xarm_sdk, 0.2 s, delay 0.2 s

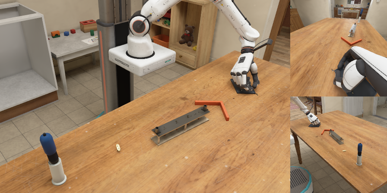R 661 251 17, 53 4 -85, -5 -100 -8, 0, tips 24 51 155, 26 83 157, 9 62 105, -14 57 94, -30 55 85. Base. Camera 1113 -949 717, -61 58 -55, 68 73 1
arm.set_servo_cartesian([661.2, 250.7, 17.2, -174.5, -31.4, -6.0])
arm.set_gripper_position(0)
arm.move_thumb(24.3, 50.9, 154.7)
arm.move_index(25.8, 82.6, 156.8)
arm.move_middle(8.9, 61.6, 105.3)
arm.move_ring(-13.9, 57.0, 94.1)
arm.move_little(-30.3, 55.4, 84.9)
base.move(0.0, 0.0, 0.0)

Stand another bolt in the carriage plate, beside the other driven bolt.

arm.set_servo_cartesian([665.3, 250.3, 16.1, -175.9, -31.2, -5.8])
arm.set_gripper_position(4)
arm.move_thumb(24.2, 51.2, 155.0)
arm.move_index(25.0, 82.1, 156.9)
arm.move_middle(8.8, 61.5, 105.3)
arm.move_ring(-14.0, 57.0, 94.2)
arm.move_little(-30.2, 55.4, 84.9)
base.move(-0.1, 0.1, 0.0)
